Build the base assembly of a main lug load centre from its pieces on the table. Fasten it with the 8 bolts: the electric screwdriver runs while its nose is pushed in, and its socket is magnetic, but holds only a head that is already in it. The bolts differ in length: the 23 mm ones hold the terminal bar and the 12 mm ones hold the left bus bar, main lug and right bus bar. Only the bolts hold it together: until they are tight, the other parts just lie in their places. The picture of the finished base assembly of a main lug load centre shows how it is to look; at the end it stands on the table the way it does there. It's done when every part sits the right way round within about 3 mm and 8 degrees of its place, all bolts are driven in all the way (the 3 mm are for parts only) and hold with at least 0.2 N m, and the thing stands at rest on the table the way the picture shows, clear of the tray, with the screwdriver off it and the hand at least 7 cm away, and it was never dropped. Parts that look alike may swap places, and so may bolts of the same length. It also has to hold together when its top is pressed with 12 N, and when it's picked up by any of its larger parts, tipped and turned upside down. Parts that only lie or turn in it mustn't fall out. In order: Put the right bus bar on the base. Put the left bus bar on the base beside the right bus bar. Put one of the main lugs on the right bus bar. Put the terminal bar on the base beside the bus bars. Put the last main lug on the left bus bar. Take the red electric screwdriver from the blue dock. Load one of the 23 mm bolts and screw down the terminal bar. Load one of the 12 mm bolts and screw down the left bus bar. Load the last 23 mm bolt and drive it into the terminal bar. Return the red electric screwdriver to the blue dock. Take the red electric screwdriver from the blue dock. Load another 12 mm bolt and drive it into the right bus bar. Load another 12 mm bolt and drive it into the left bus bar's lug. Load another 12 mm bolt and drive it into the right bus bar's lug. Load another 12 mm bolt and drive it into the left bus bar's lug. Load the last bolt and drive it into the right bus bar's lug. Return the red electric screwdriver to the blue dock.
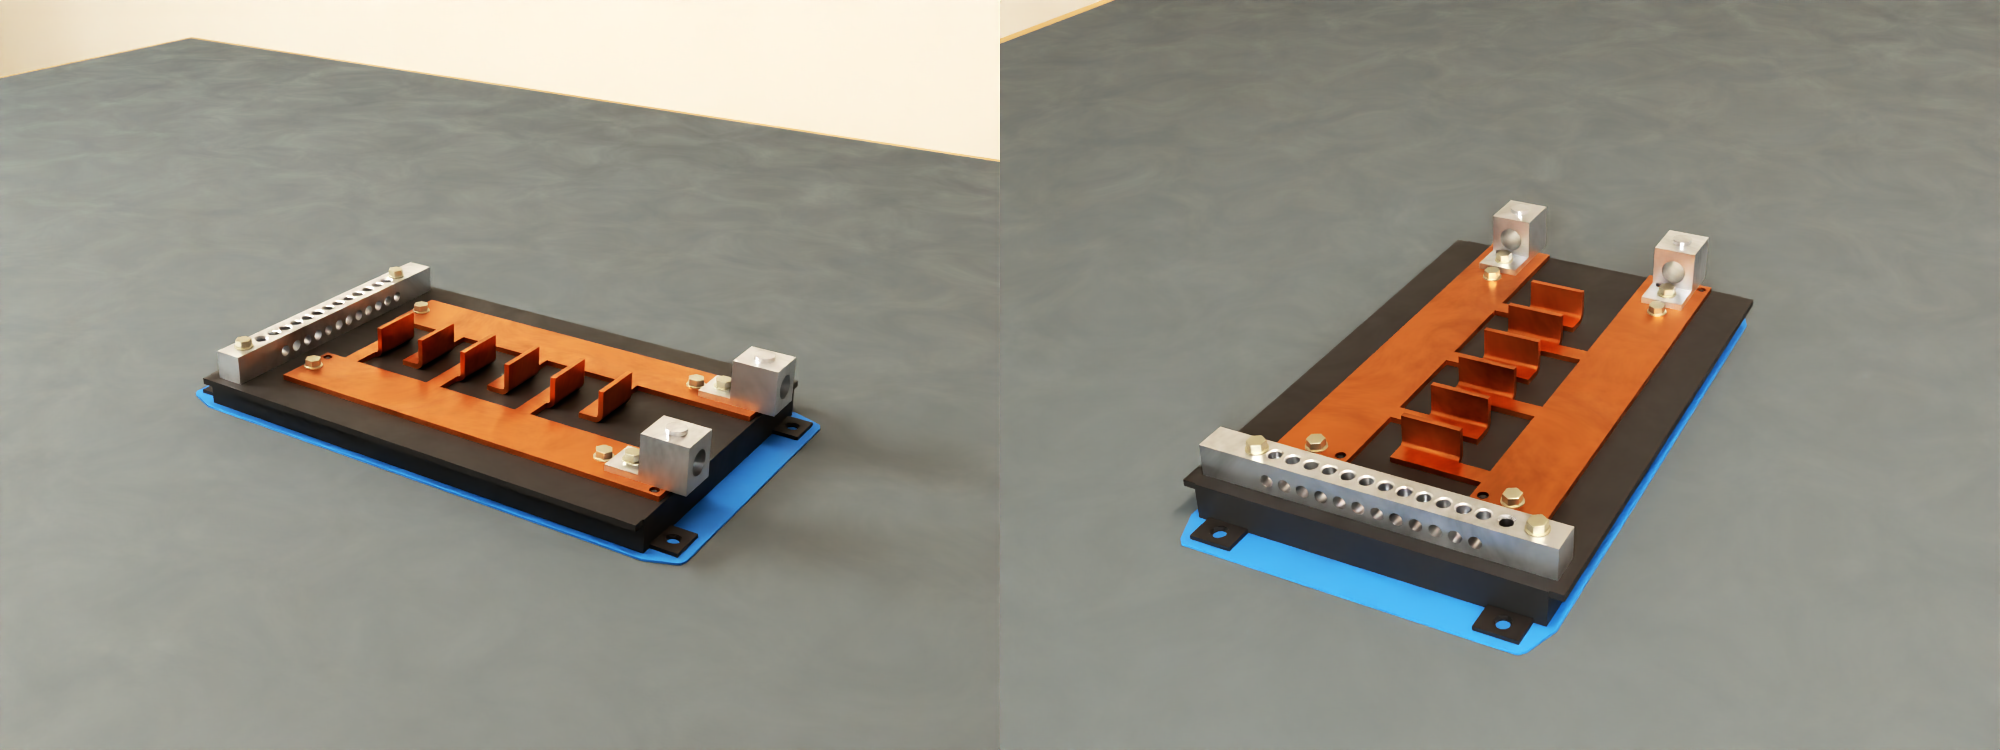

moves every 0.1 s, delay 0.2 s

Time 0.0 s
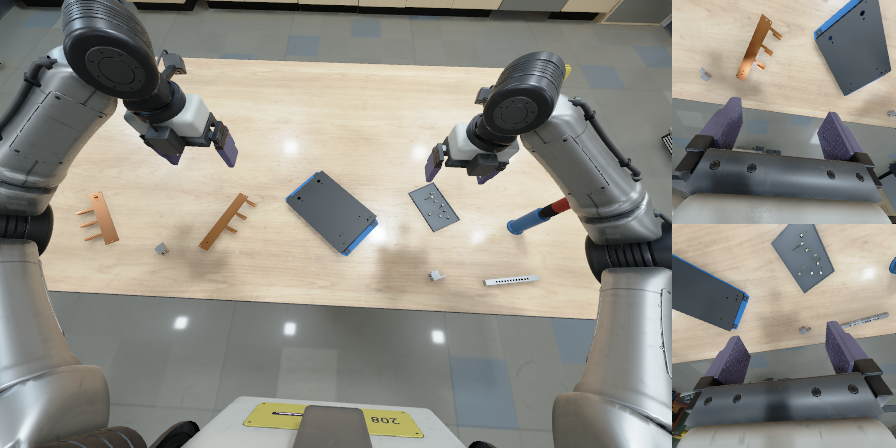C569 R561599316499600498600501494094e618585270 L437584317501600498600499492094e375573279

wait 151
L500500500500500500471
R502502499 L499503500500498500500
R505506497e507497494 L498509500500495500500e495499496
R510511494e515493488 L496518498500491500500e490496491
R516516491e521488481 L493525496500486500500e486494487
R521522487e526485475 L491534496499481501500e484493484
R525527485e526489470 L489542496499477501500e485498484
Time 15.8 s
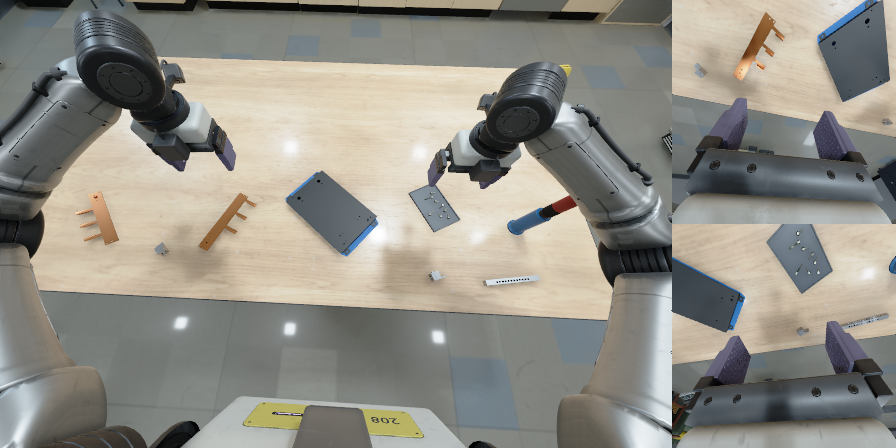C569 R563601315499600498600501495094e621583268 L436587317501600498600499499082e372572277

R527529484 L488548496499474501500
R528529483 L488550496500473501500
R525528484 L489550495500474501500
R522523487 L489548495500474501500
R516517491 L489548495500474501500
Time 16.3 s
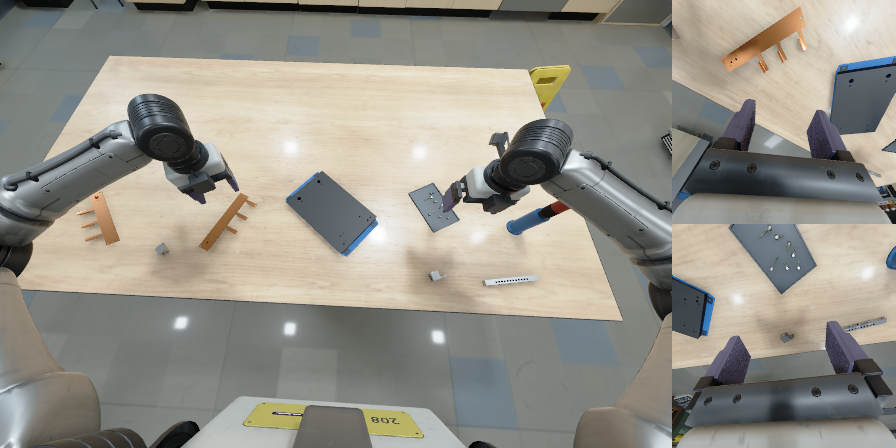C569 R577617306499600498600501494094e634581252 L430613314500600497589502545065e366575269

R511512493 L489547496500474501500
R506507496 L490543496500476501500
L490538497501479501500
L492529498501484501500
L494520498500490500500
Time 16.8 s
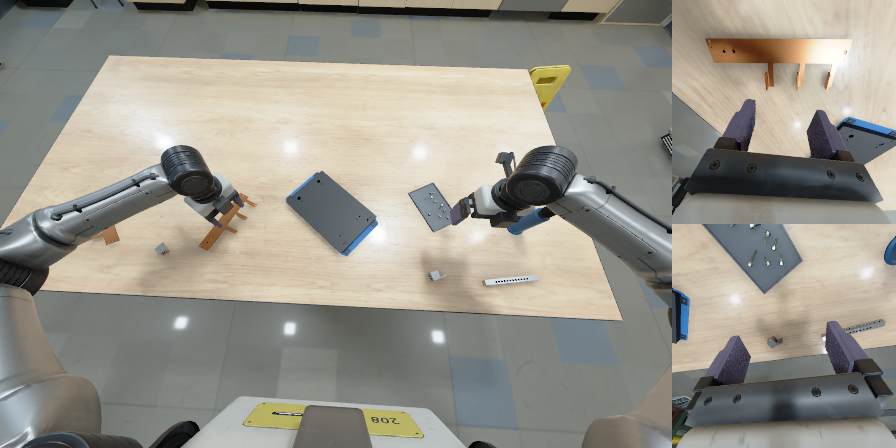C569 R584624302499600498600501495094e638582243 L425638312500600496559504581065e363585263

L497511499500495500500
hold
hold
L500500500500500500500
L500500500
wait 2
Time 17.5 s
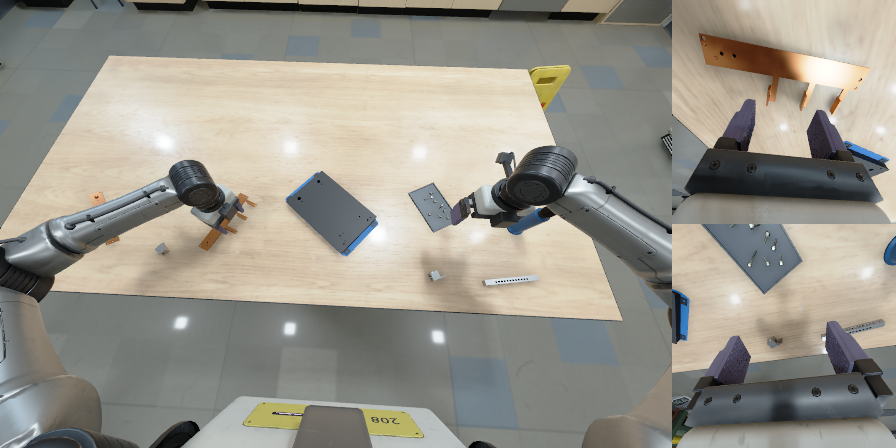C569 R584624303499600498600501494094e638582243 L423646311500600496547504588065e362588261

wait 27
L500502500
L500506500
L501510500
L501513500
L500515501
L499516501
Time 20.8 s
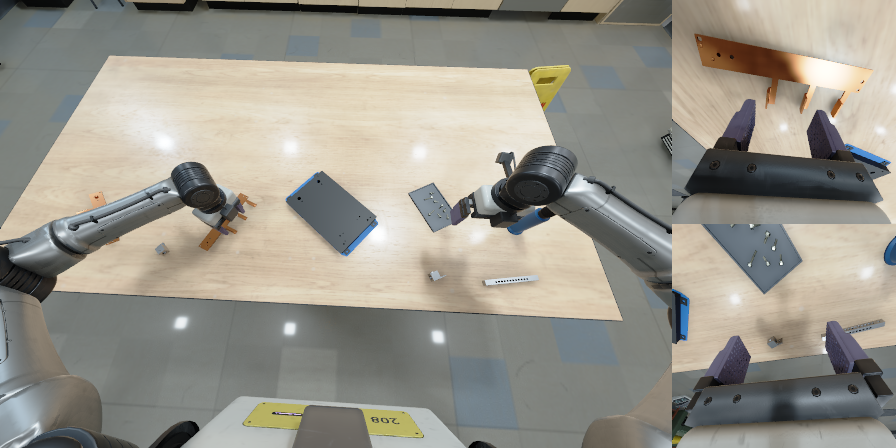C569 R584624303499600498600501494094e638582243 L423647311500600496548504588065e363589261

L499514500
L500511500
L501508500
L500505500
L499503500
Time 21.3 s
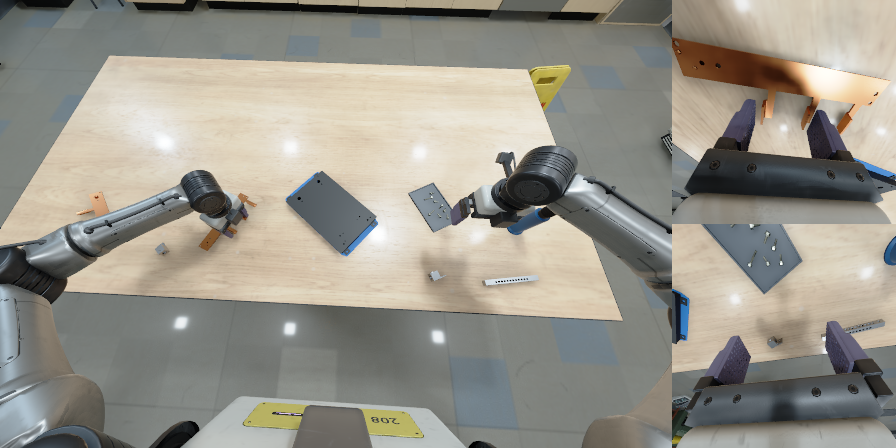C569 R584624303499600498600501494094e638582243 L423655311500600496547504588065e364592261

hold
hold
L500500500500499500460
L501500500500499500460
L501500500500500500460
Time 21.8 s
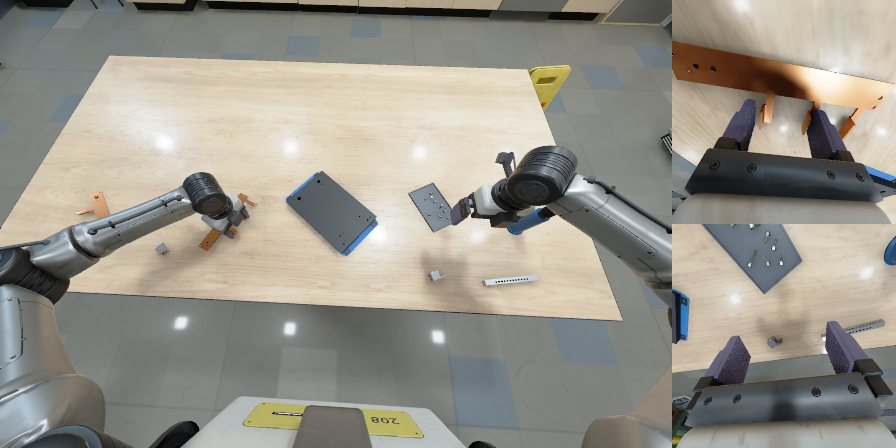C569 R584624303499600498600501494094e638582243 L422657311500600496548504588065e364593261

hold
hold
L500500500500500500460
L499500500500500500490
L499500500500500500490
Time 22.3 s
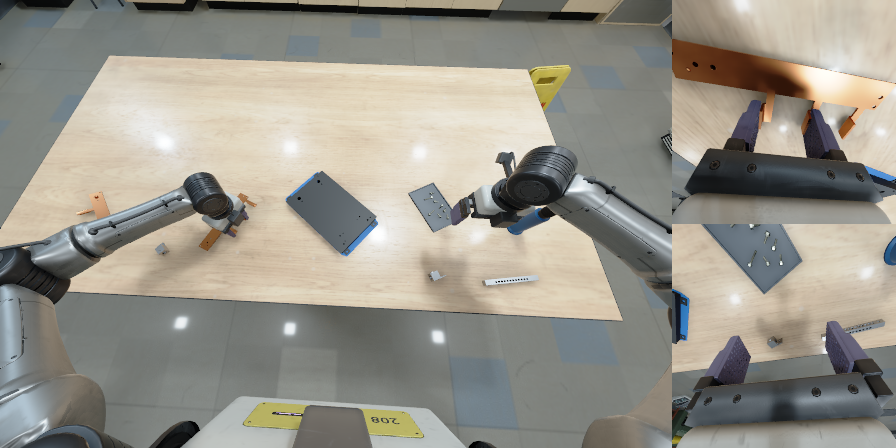C569 R584624303499600498600501494094e638582243 L423657311500600496547503588053e364593261

L500500500500500500490
hold
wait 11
L500499500
L499495500
L499490501
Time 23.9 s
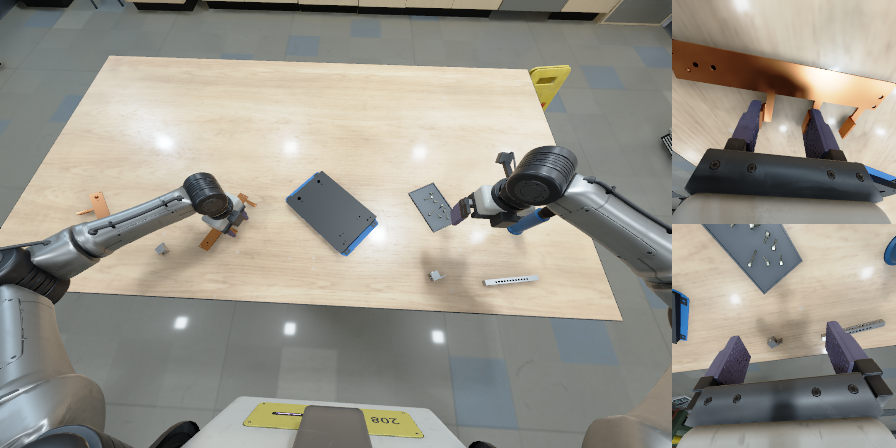C569 R584624303499600498600501494094e638582243 L423657311500600496547503588053e364593261

L501484501500501500500
L504479502500504501500
L511478503499509501500
L519481504498514501500
L528485507498521500500
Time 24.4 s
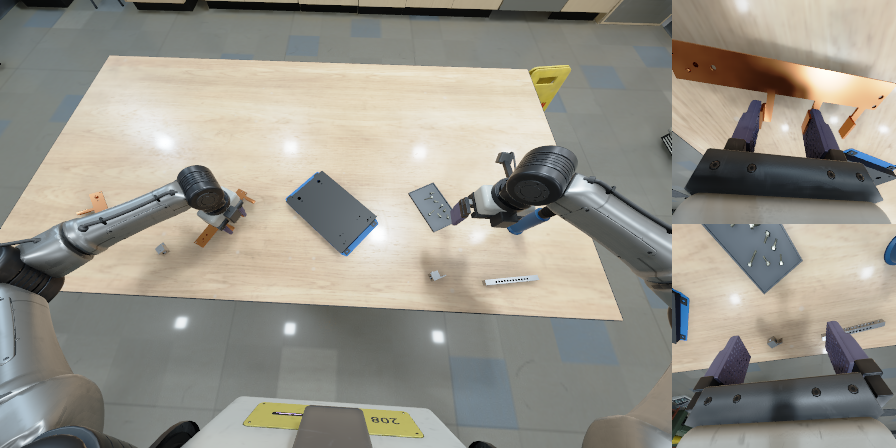C569 R584624303499600498600501494094e638582243 L424650312499600496551504586053e364591261

L535490508498526500500e522500527
L539493509497530500500
L540493509497531500500
L541495509497532500500
L541496509497532500500
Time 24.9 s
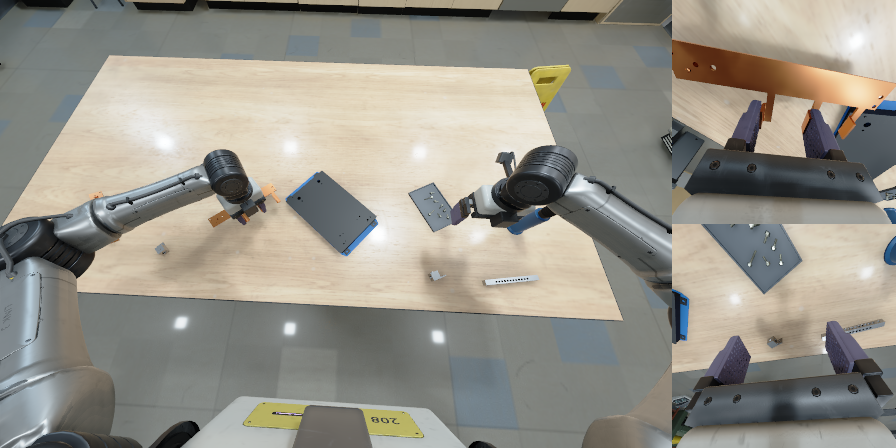C569 R584624303499600498600501494094e638582243 L440643316497600492583507555053e373591273

L541496508496532500500
L540497508496531499500
L541497509496531499500e537496523
L542497509496532498500
R500500500 L543496510495532498500
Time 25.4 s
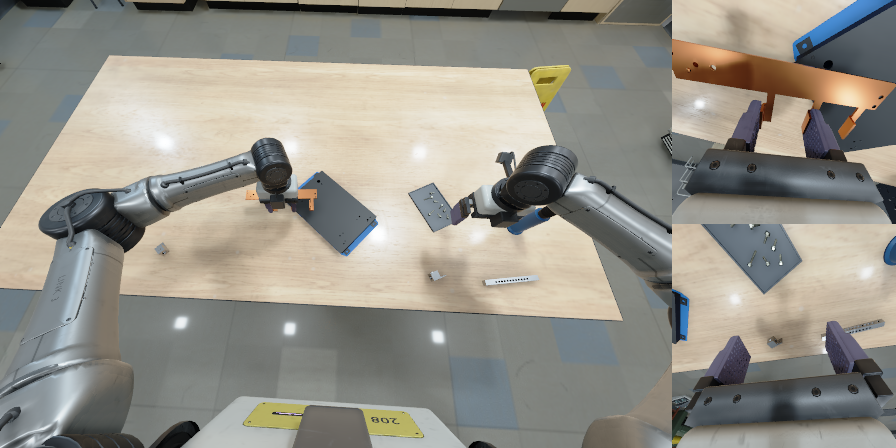C569 R584624303499600498600501494094e638582243 L462642320492599488600508499053e392592287

L542497509495531498500
L539497509496530498500
L534498508496527498500
L528503507497521499500
L521509505498515499500
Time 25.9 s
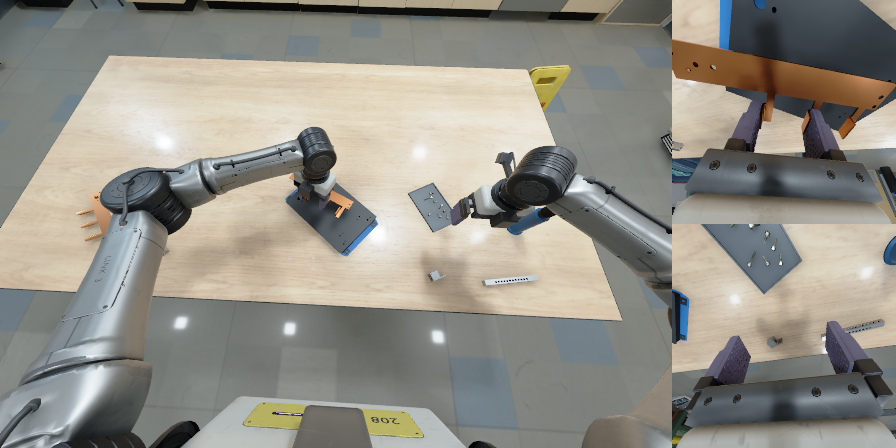C569 R584624302499600498600501494094e638582243 L484640326487598485583502444053e413591297

L511514503499508499500
L504515501499504499500
L500512500
L500507499
hold
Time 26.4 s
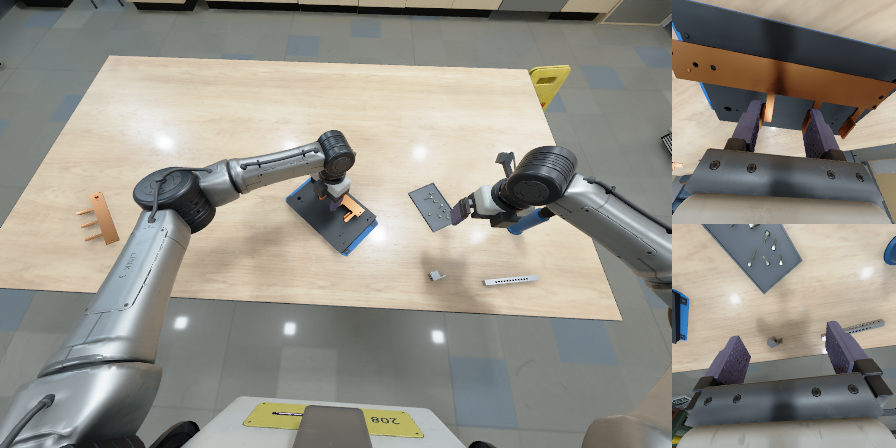C569 R584624302499600498600501494094e638582243 L491646328486598484570499429053e424593299

hold
L500499501
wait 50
L500500500
L500501500
hold
L500502500
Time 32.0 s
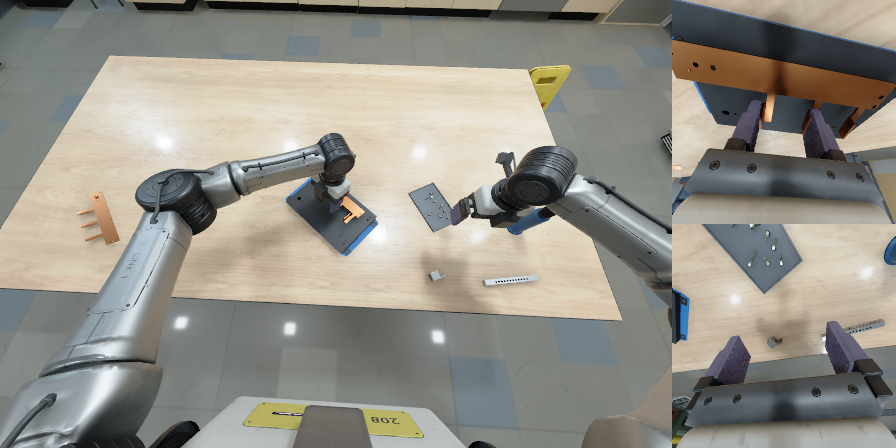C569 R584624302499600498600501494094e638582243 L491648328486598484570499429053e425594299

L500502500500500501500
L500502500
L500502500
L500502500
L500502500
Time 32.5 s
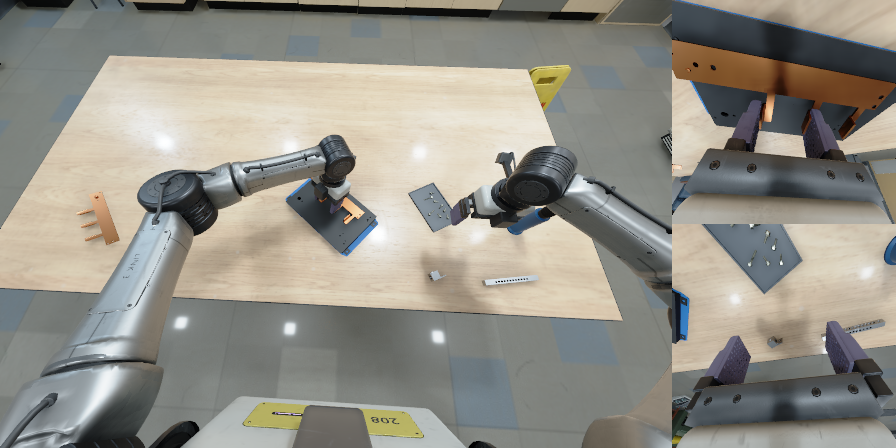C569 R584624302499600498600501494094e638582243 L491649327485598484570499429053e425594299

hold
L501501500
L501500501
L501500501
L501500502
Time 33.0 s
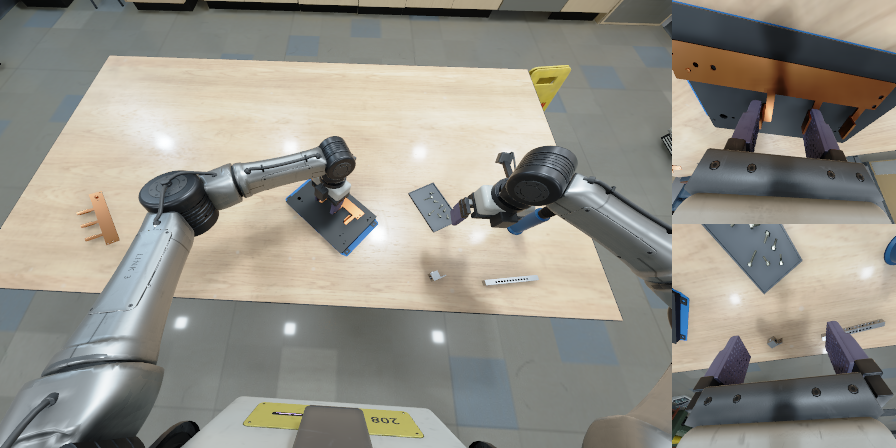C569 R584624303499600498600501494094e638582243 L491650327485598484570500429053e425595298

L501501501501500498500
L500502501504501496500e491499500
L499503500506501493500
L499504500507501492500
L499504500507500493500
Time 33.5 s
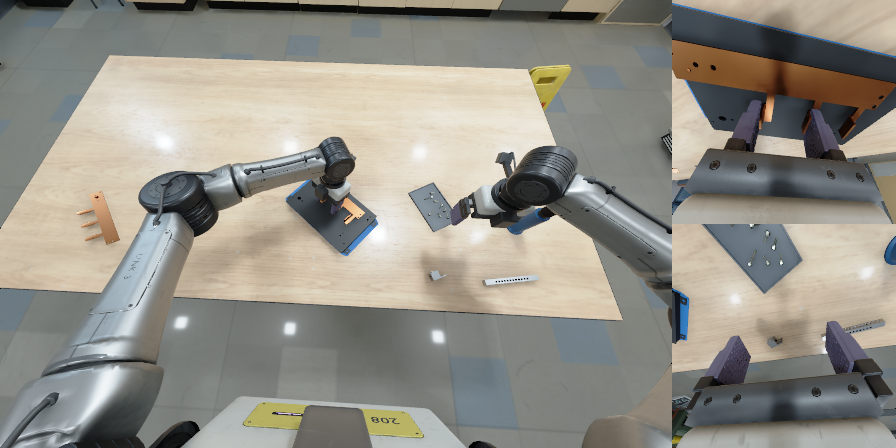C569 R584624302499600498600501494094e638582243 L492650328486598485570499429053e424595298

L500504499506500495500
L500503499504500496500
L500502500
L500501501500499499500
hold
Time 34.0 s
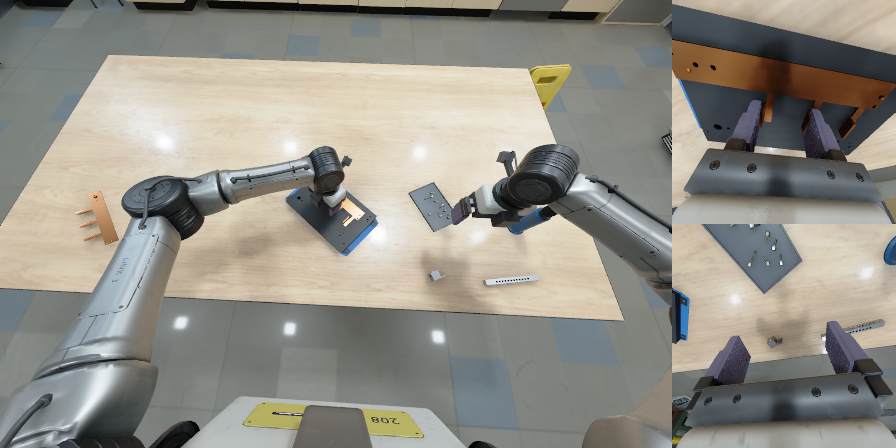C569 R584623303499600498600501494094e638582243 L491652327497600497570500428053e417596296

L500500500500500500500
L499500500500501500500
L499500499501502500500
L500500500
L501500500
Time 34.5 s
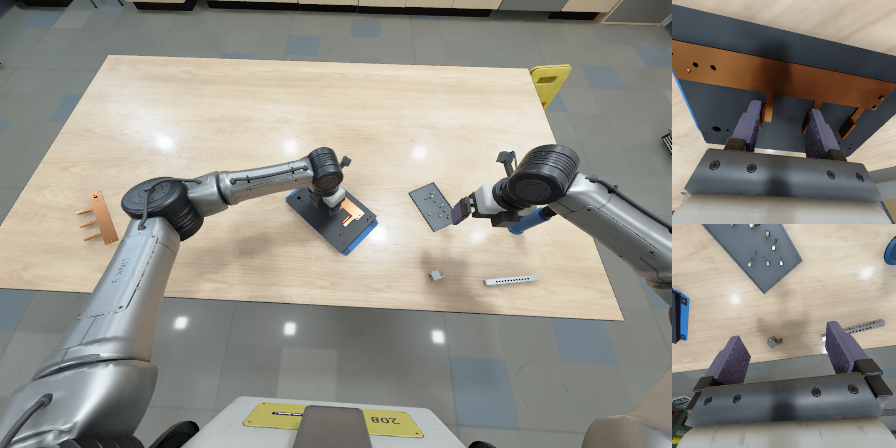C569 R584623302499600498600501494094e638582243 L491652327499600497570499428053e417596296

L501500500500500500500
hold
L501501501
L500501501500500500500
hold
hold
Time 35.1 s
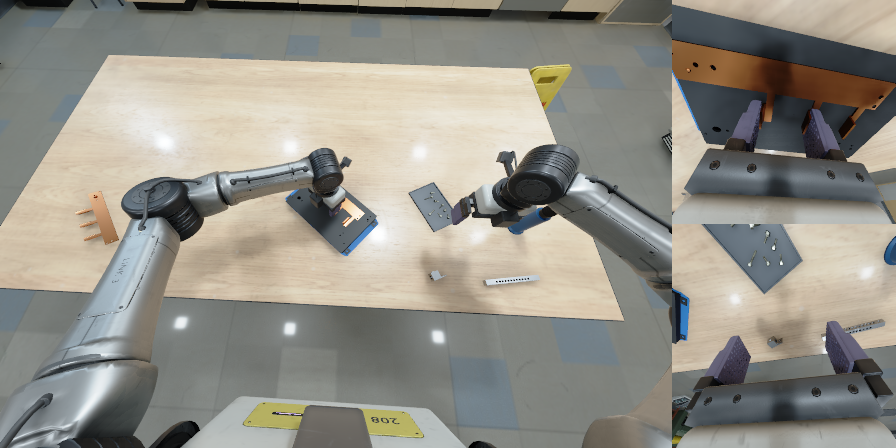C569 R584624302499600498600501494094e638582243 L491653327499600498570499428053e417597296

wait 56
L500501500500500500515
L500501500500500500509
hold
hold
hold
hold
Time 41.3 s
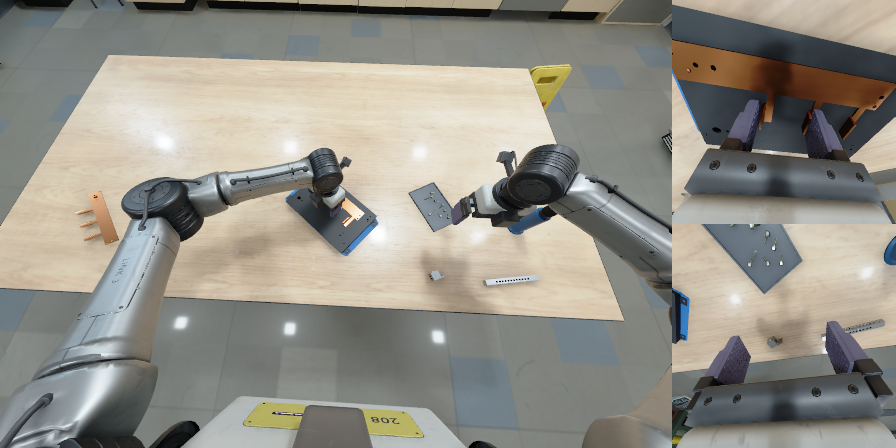C569 R584623303499600498600501494094e638582243 L491653327499600498570499428061e417597296

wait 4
L500499500
L500495500
L500490500500500500518
L497486500500499500500
L492482500500496500500
L482482499500492500500
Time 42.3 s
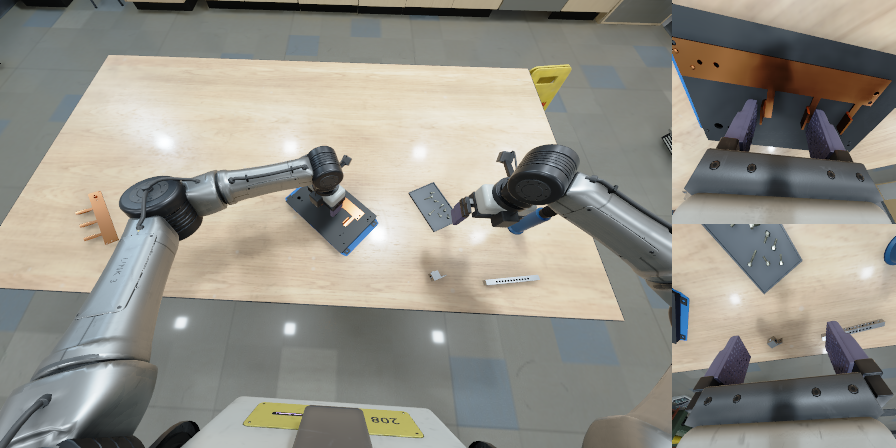C569 R584623302499600498600501494094e638582243 L491651327499600498570499428062e417596296

L472486497500487500500
L461492495500482501500e465494489
L453497494500478500500
L448500495500476500500
L447502495499475500500
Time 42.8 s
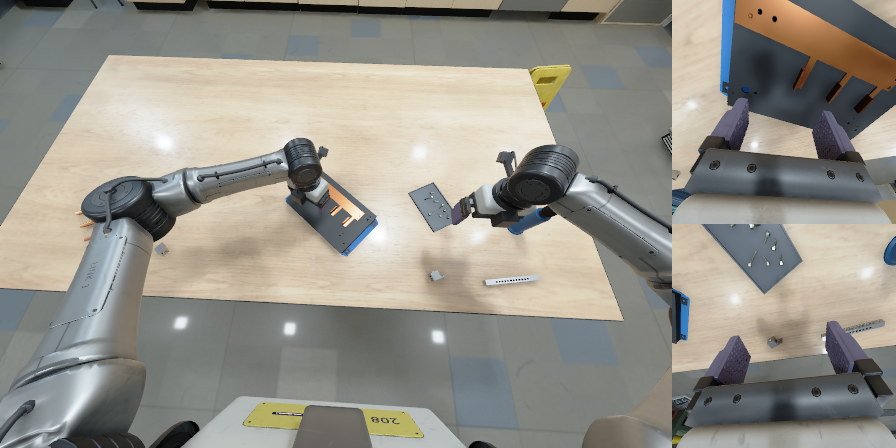C569 R584624302499600498600501494094e638582243 L477643325499600498584500446080e405593294

L447501494499475500500
L447501491500475500500e459494473
L448501491500475501500
L448501493500475501500
L448501494500476500500
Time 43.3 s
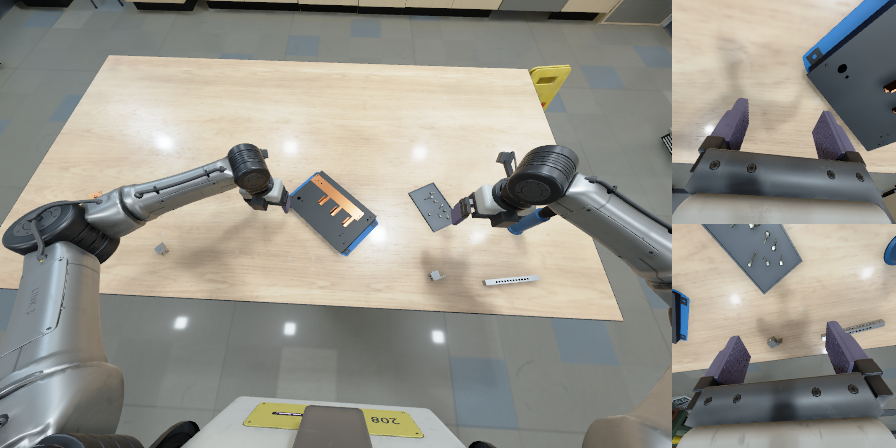C569 R584624302499600498600501494094e638582243 L448644321500600497599499490080e382591281

L447501494500476500500
L447501494500475500500
L447501495500475500500
L448501494500475500500e477486470
L448501493500476500500
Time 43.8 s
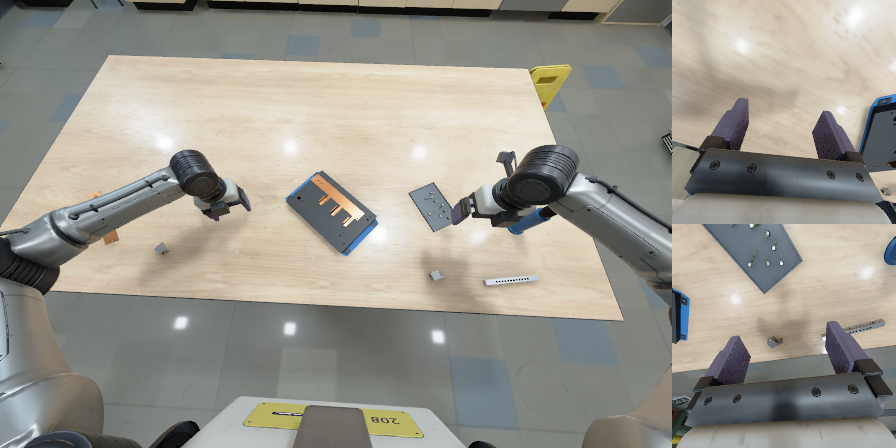C569 R584624302499600498600501494094e638582243 L420644318501600498594499535080e364587264

L448501494500476501500
L449502494500475501500
L449502494500475500500
L448500494501475500500
L447500494500475500500
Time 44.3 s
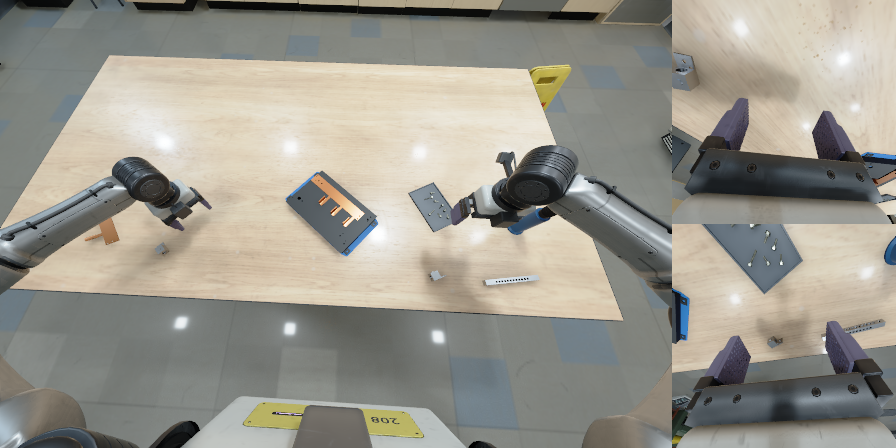C569 R584624302499600498600501494094e638582243 L393645314502600498568500573080e354581248

L448501494500476500500
L447501494500475500500
L447500494500475500500
L447499494500475501500
L448499493500476501500
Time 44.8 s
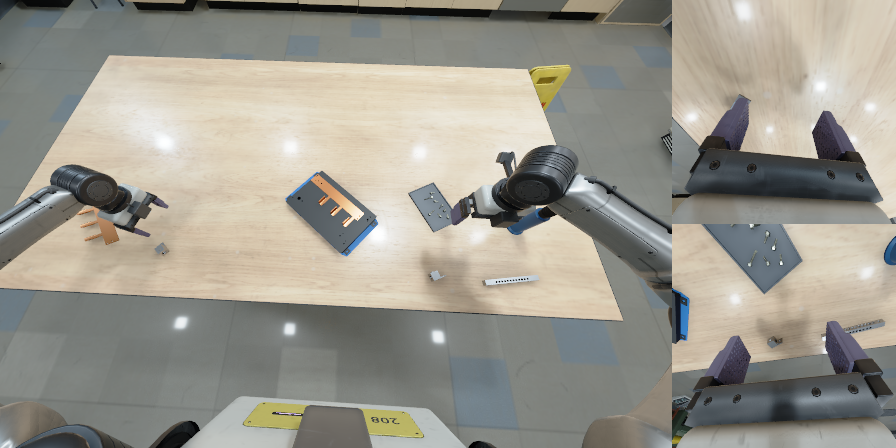C569 R584624302499600498600501494094e638582243 L368646311503600499532500595080e348576237

L449500493500476500500
L448502493501475500500
L448503494501475501500
L448501493500475501500
L453501494500478500500
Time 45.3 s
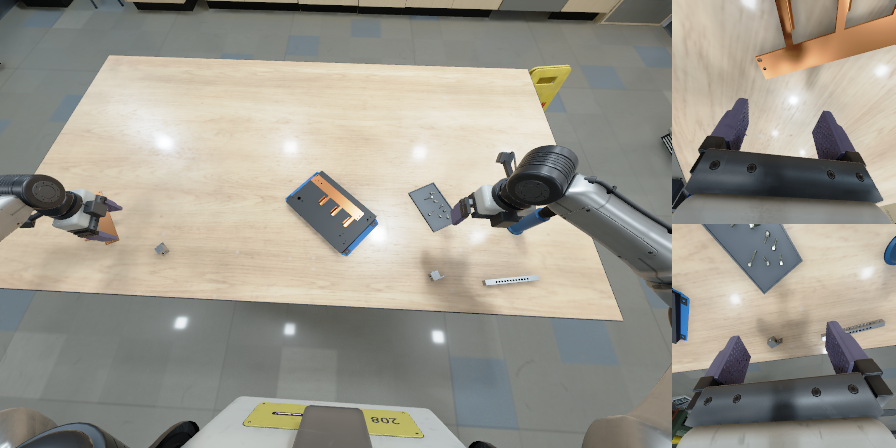C569 R584624302499600498600501494094e638582243 L338646307503600501482499598080e347573232

L459501496500481500500
L470501497500485500500
L480501498500490501500
L490501499500495501500
hold
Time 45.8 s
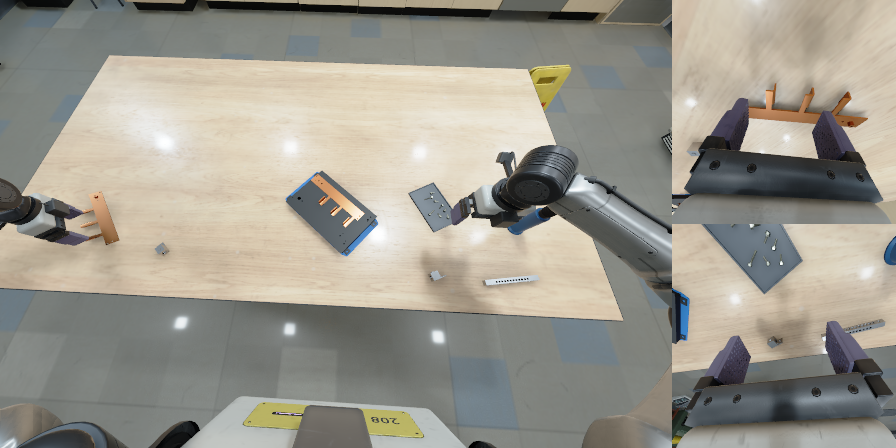C569 R584624303499600498600501494094e638582243 L316646305502600502449500586080e348576234

hold
L500500500
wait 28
L501502501500499500500e500498503
L501505501
L502509502500499500500
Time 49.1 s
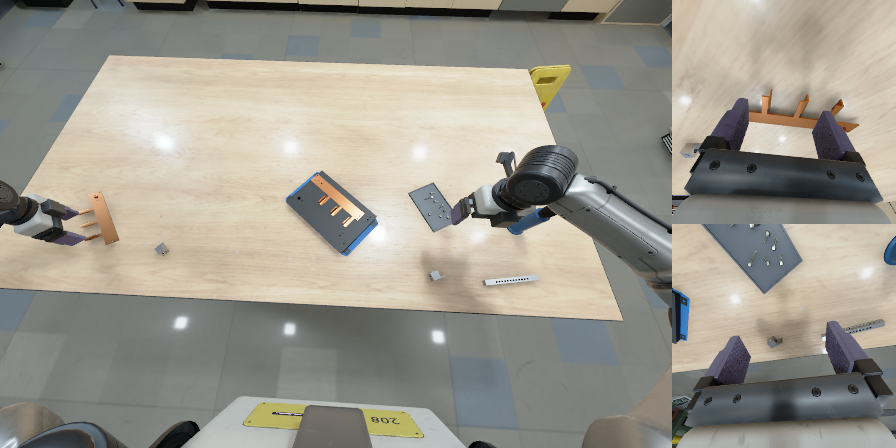C569 R584624302499600498600501494094e638582243 L315646305502600502447499585080e348576235

L502513502
L502515502500499500500
L501516501
L500515500
L499512500
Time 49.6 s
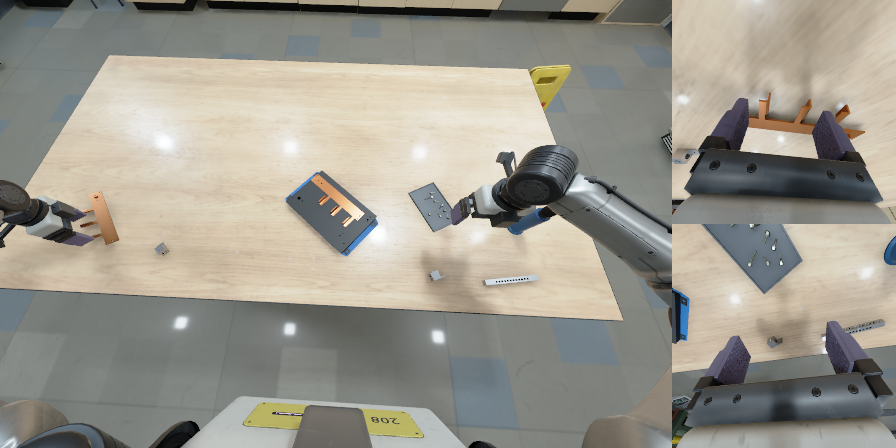C569 R584624302499600498600501494094e638582243 L316652306502600502445499583080e349578238

L500508500
L500505500
hold
hold
L500500500500500500460
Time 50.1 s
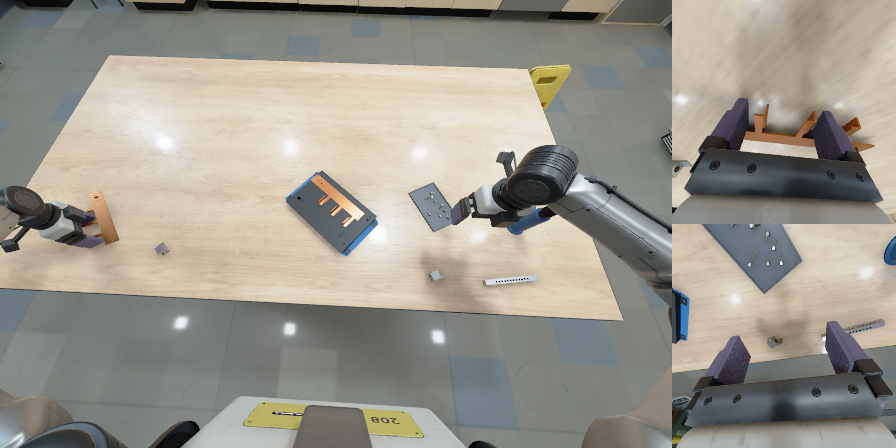C569 R584624303499600498600501494094e638582243 L316657306502600502445499583080e350581239

L500500500500500500460
L500501500500500500460
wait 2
L500500500500500500460
L500500500500500500460
L500500500500500500490
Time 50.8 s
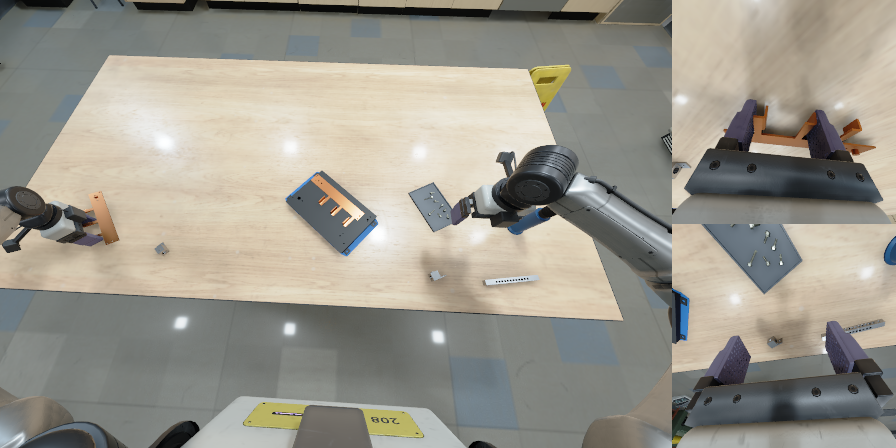C569 R584624302499600498600501494094e638582243 L316658306502600502445499583063e350581240

L500500500500500500490
L500500500500500500490
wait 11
L500498500
L500494500
L500488500
L502481500500501499500
L508477500500503498500
L517475501500506496500
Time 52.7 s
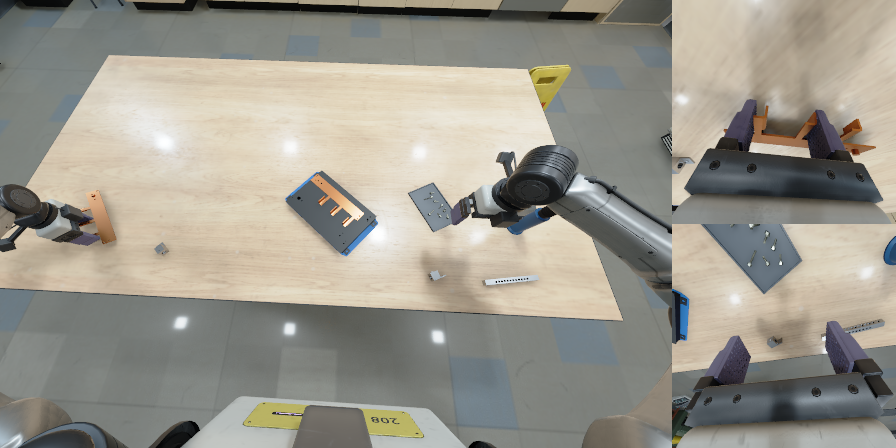C569 R584624302499600498600501494094e638582243 L316655306502600502445500583063e350580239

L528477500500510493500
L539482500499514490500
L547486499500517488500
L552487499501518487500
L554488498501519486500
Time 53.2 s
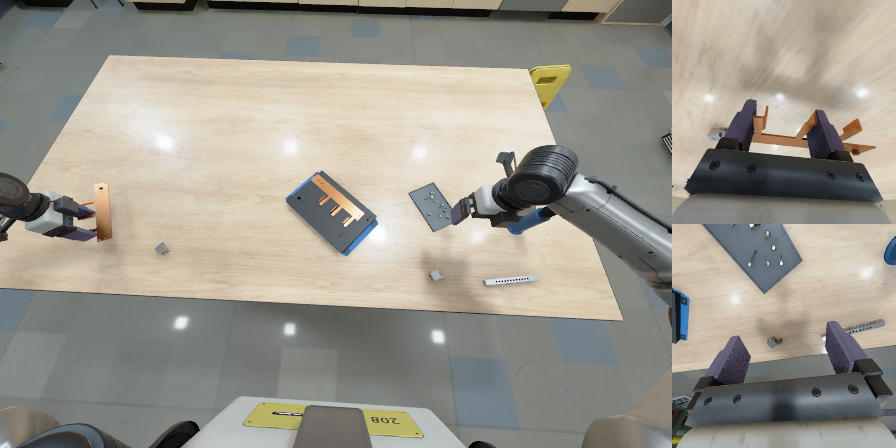C569 R584624302499600498600501494094e638582243 L327644306511599500458505591063e347574233

L554488498502519486500
L554488498503519485500
L555488497504518485500
L555488497505518485500
L554488498505518485500
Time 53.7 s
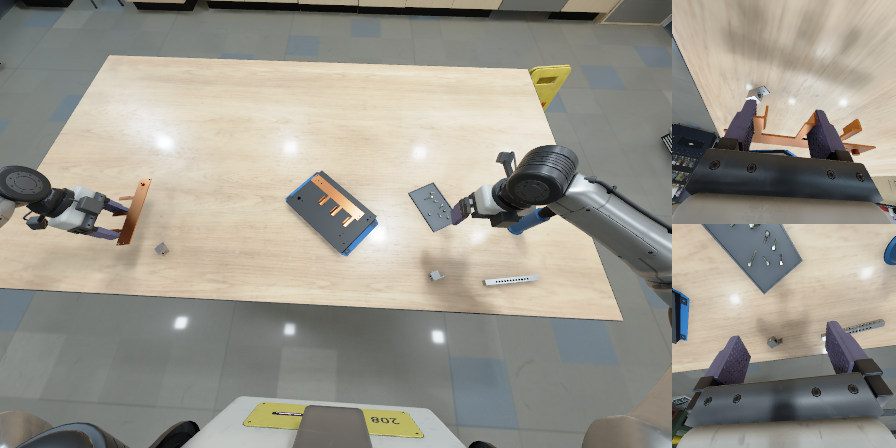C569 R584624302499600498600501494094e638582243 L358637304536593494496508600063e346571230

L554488499506518485500
L555487500507517484500
L555487501508516484500e502502508
L554487500509516484500
R498499500500500502471 L553487500510515484500
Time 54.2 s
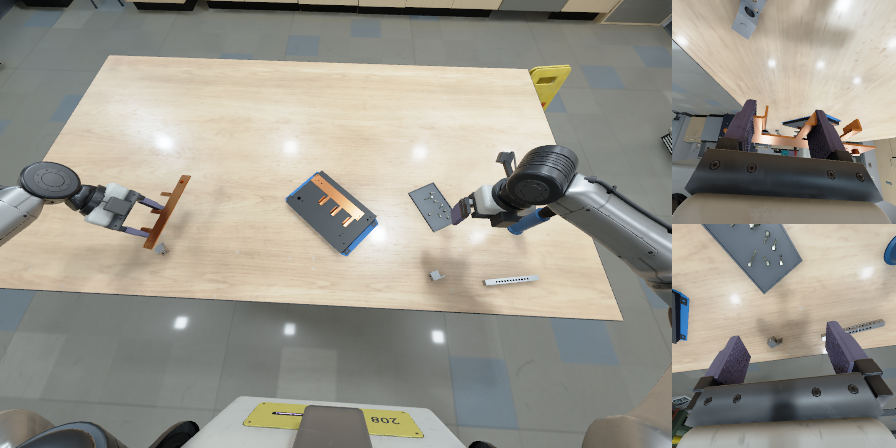C569 R584624302499600498600501494094e638582243 L383631303554583490526495597063e347572231

R492497499500500505500 L554488500510515484500
R485493499499499509500 L555487499511514484500
R476490500499498516500 L555486499512513484500
R468486500499498522500 L553486499512512484500e506510516
R460482499498498527500e499504502 L553487500512512483500
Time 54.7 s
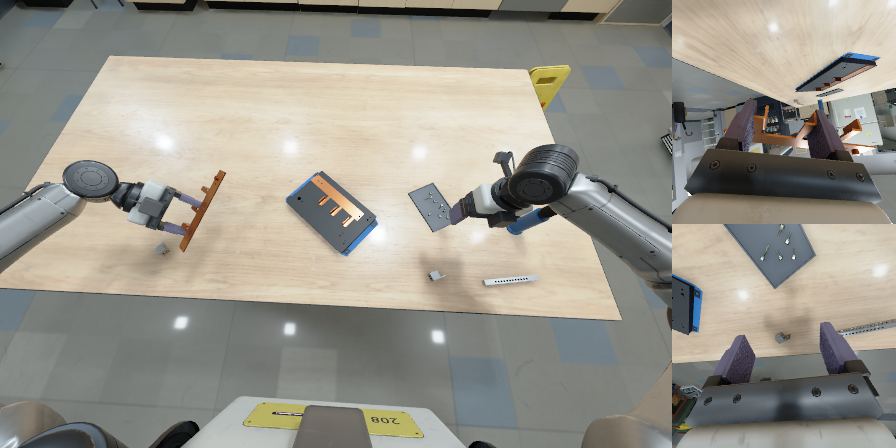C569 R580625301489599497599511495076e639585242 L415628302573566485547466581063e349579235

R455479500498497529500 L553487500513511483500
R453476501499497531500 L554487500514510484500
R453476501499498532500 L553487499514510484500
R455476501499498532500 L553486498514509484500
R456475501499498532500 L553485498514508483500
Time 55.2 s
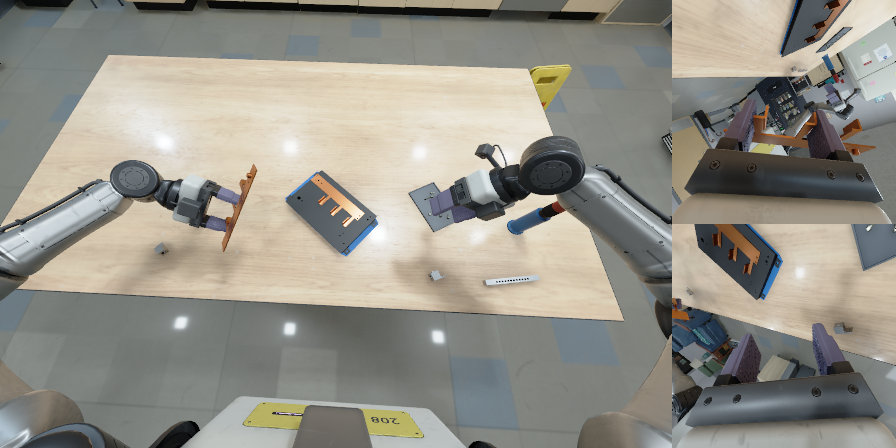C569 R558613302447585493585553499065e637585245 L440618302586549482548437561063e353583246

R456475500499498532500 L553483498515507483500e520522523
R456475500500499532500 L553483499516506484500
R456474500500499531500 L553484499516505484500
R458475500500499529500 L553486498516504483500
R461478500500500526500 L553486498516503483500
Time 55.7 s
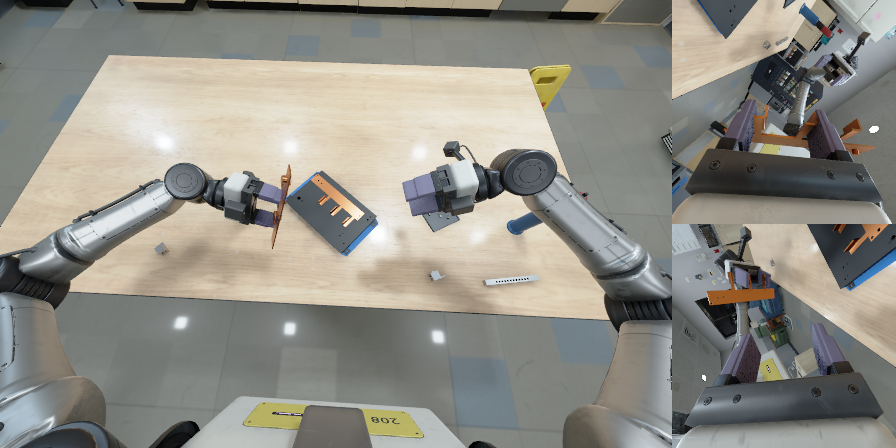C569 R531599302408537490537593500065e631597248 L471610302594525479531410531063e363595258

R465483500500500521500 L550487499515502484500e535528520
R470488499500500514500 L544488500513501486500
R477493500500500508500 L534491500511500489500
R485497499 L524493500508500492500
R492500499 L514496500504500495500
